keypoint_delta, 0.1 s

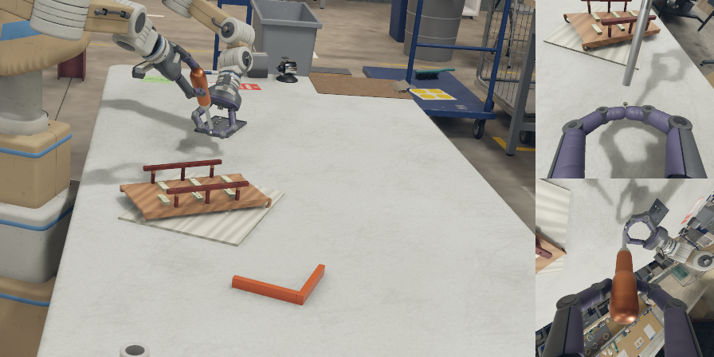R -103 521 1899, 57 56 60, -21 -60 77, 29, tips 0 -24 145, 0 22 145. L -76 687 2029, -19 64 -74, -98 -21 7, 0, tips 0 8 128, 0 -6 129. Base. Camera 739, 3 36 93, 100 -9 0

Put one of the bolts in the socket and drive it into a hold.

R500499500497492511503509488t500524490i500467485 L500500500t500495497i500510494 B500500500
